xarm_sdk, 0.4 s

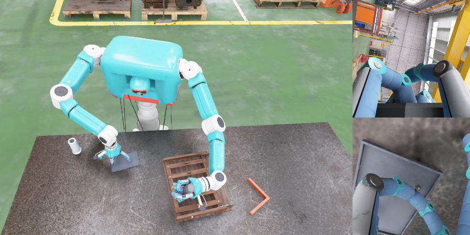R 476 -45 21, 0 0 -100, -99 -13 0, 0, tips 0 -5 111, 75 0 121, 0 6 111, -75 0 122. L 685 298 216, 53 -83 18, 70 55 45, 0, tips 0 0 114, 5 0 76, 0 -10 75, -8 0 75. Base. Camera 1047 340 1105, -65 -8 -76, -18 98 4
right.set_servo_cartesian([476.2, -45.1, 20.7, -179.8, 0.2, -82.7])
right.set_gripper_position(0)
right.move_thumb(0.0, -4.7, 110.7)
right.move_index(75.5, 0.0, 121.5)
right.move_middle(0.0, 5.8, 110.9)
right.move_ring(-74.8, 0.0, 121.7)
left.set_servo_cartesian([684.8, 298.0, 215.6, 67.6, 61.1, 13.1])
left.set_gripper_position(0)
left.move_thumb(0.0, -0.3, 113.5)
left.move_index(5.2, 0.0, 75.6)
left.move_middle(0.0, -10.4, 75.1)
left.move_ring(-8.2, 0.0, 75.3)
base.move(0.0, 0.0, 0.0)

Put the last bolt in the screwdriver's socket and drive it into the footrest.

right.set_servo_cartesian([476.0, -45.1, 20.8, -179.8, 0.1, -82.9])
right.move_thumb(0.0, 4.3, 103.7)
right.move_index(76.1, 0.0, 121.6)
right.move_middle(0.0, -11.1, 94.9)
right.move_ring(-74.9, 0.0, 121.6)
left.set_servo_cartesian([683.6, 293.1, 220.0, 68.9, 61.9, 13.7])
left.set_gripper_position(2)
left.move_thumb(4.0, -1.2, 112.9)
left.move_index(20.2, -3.0, 16.6)
left.move_middle(5.0, -22.4, 18.1)
left.move_ring(-21.2, -5.0, 17.4)
base.move(-0.1, 0.1, 0.0)
